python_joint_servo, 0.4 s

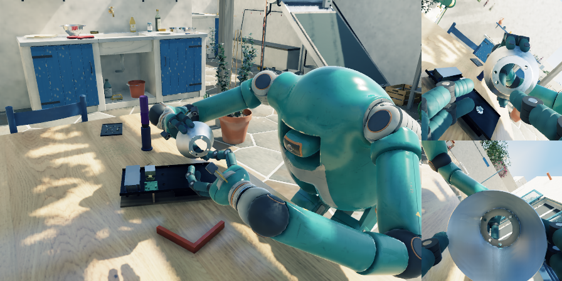R joints 70 55 -26 105 134 -44 -29, 516 -8 250, 2 100 0, 49 -1 87, 87, tips 0 -54 145, 12 50 147, -12 49 146. L joints 65 51 -13 93 -47 65 -114, 543 83 232, -2 -100 -2, -79 1 61, 38, tips 0 28 145, 12 -27 147, -12 -26 146. Torso joints 357. Base. Camera 891 683 590, -48 -78 -39, -86 52 1
right.servo_j([1.216, 0.957, -0.461, 1.825, 2.347, -0.770, -0.513])
right.gripper.move(0.087)
right.move_thumb(0.000, -0.054, 0.145)
right.move_index(0.012, 0.050, 0.147)
right.move_middle(-0.012, 0.049, 0.146)
left.servo_j([1.132, 0.893, -0.228, 1.617, -0.815, 1.133, -1.997])
left.gripper.move(0.038)
left.move_thumb(0.000, 0.028, 0.145)
left.move_index(0.012, -0.027, 0.147)
left.move_middle(-0.012, -0.026, 0.146)
torso.move(0.357)
base.move(0.000, 0.000, 0.000)

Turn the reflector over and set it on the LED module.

right.servo_j([1.219, 0.959, -0.462, 1.825, 2.344, -0.771, -0.513])
right.gripper.move(0.072)
right.move_thumb(0.000, -0.049, 0.146)
right.move_index(0.012, 0.046, 0.147)
right.move_middle(-0.012, 0.045, 0.146)
left.servo_j([1.128, 0.896, -0.225, 1.615, -0.811, 1.139, -1.999])
left.gripper.move(0.037)
left.move_thumb(0.000, 0.027, 0.146)
left.move_index(0.012, -0.026, 0.147)
